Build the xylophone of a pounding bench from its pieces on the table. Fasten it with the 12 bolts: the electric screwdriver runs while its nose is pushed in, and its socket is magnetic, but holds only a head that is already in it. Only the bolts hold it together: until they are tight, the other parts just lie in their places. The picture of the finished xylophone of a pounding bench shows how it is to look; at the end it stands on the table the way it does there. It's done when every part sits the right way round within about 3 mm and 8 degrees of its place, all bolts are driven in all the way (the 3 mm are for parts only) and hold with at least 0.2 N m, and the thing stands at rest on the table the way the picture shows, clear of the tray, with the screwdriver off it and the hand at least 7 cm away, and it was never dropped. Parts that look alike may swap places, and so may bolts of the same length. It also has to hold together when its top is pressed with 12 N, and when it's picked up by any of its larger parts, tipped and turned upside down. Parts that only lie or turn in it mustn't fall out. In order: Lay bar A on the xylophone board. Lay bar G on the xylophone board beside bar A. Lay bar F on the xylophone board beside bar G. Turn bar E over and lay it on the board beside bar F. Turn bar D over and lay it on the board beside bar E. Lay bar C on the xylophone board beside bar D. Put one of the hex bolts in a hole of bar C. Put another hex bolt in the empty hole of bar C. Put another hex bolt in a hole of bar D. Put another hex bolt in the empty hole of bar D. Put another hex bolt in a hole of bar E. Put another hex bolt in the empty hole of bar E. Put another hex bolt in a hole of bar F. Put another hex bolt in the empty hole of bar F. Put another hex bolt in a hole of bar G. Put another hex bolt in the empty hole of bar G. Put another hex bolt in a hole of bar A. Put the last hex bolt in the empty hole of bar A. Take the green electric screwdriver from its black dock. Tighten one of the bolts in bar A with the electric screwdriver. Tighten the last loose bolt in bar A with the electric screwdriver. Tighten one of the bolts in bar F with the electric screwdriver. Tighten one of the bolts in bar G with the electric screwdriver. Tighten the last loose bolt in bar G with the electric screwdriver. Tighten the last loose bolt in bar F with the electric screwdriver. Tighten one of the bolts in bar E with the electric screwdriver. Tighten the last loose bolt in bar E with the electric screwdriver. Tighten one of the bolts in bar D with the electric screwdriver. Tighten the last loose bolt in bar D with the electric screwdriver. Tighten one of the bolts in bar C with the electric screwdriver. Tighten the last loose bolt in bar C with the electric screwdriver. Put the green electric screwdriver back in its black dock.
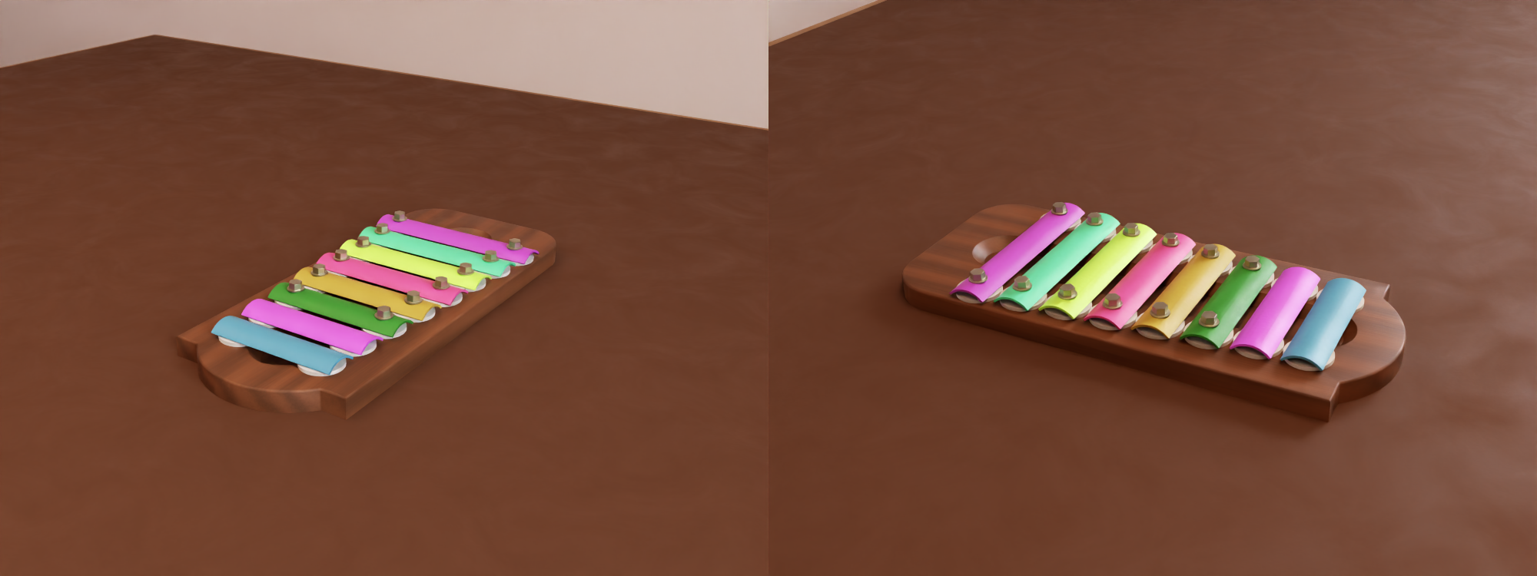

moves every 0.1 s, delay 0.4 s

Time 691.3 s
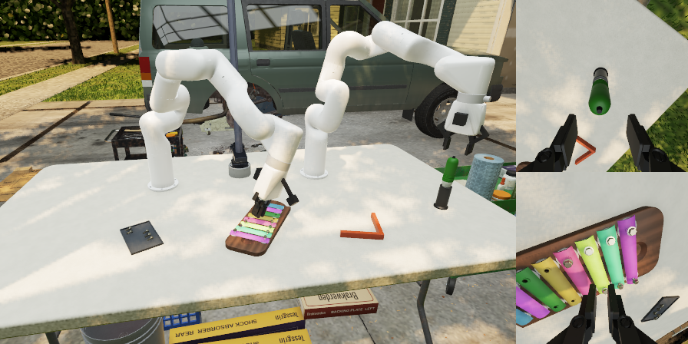C524 R498634466465593488442468425014e440526524 L668594502500600500564500423060e590515574

R475497498486512503500
R477498499486511502500
R476498499485511502500
R475500500486511502500
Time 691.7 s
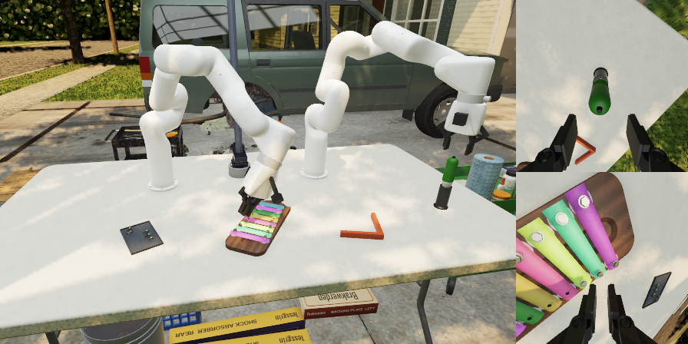C524 R488632466456587477433451444014e438523529 L668594502500600500564500423060e590515574

R475499500486510501500
R474499500485510500500
R475501501485510499500
R474501500485510499500
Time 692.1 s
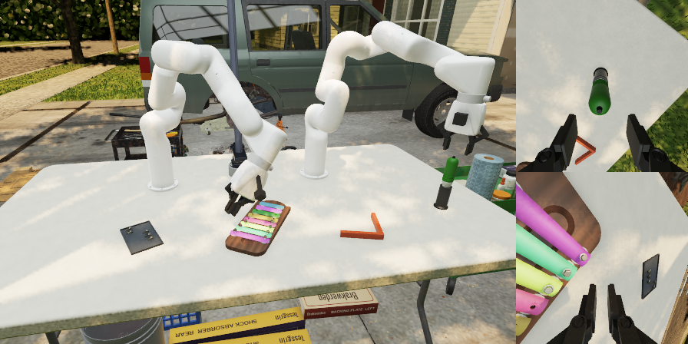C524 R477631465448579467427439469014e435520532 L668594502500600500564500423060e590515574

R473500499485510499500
R474499499485510498500
R473500500485509497500
R473501500486509497500
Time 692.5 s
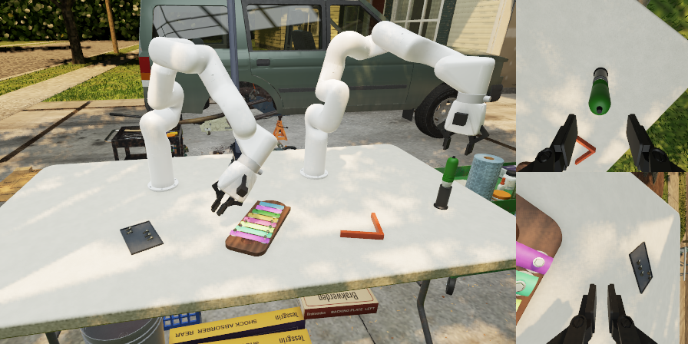C524 R466631465442571459424435495014e432518534 L668594502500600500564500423060e590515574

R473501498485509496500
R473502498485509496500
R473501500486509496500
R473501501486509495500
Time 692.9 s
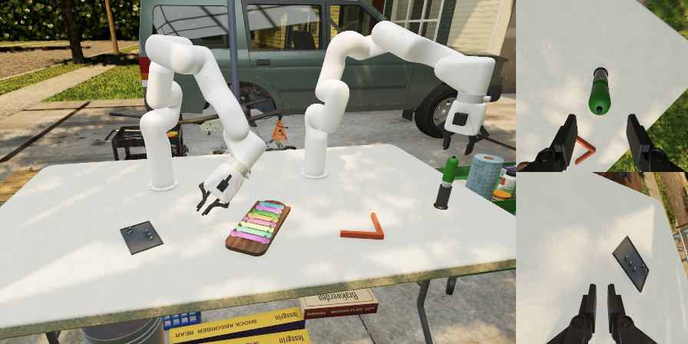C524 R454631465438563453423440521014e430517536 L668594502500600500564500423060e590515574

R472503500485509494500
R473503500485508494500
R472502501486508493500
R469502500486509492500
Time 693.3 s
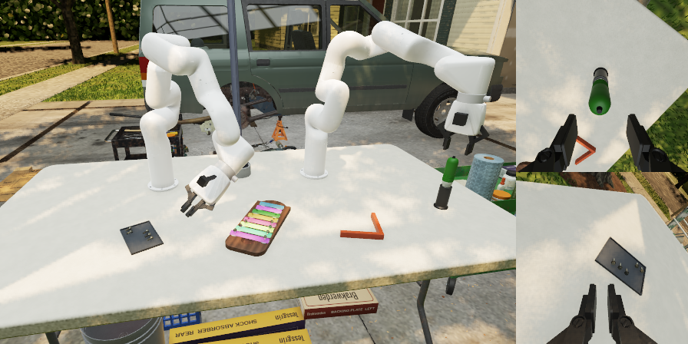C524 R442632465434555449425452545014e427515537 L668594502500600500564500423060e590515574

R469503500487508493500
R470507500487508493500
R474512500488507493500
R479515500490505494500e513505497
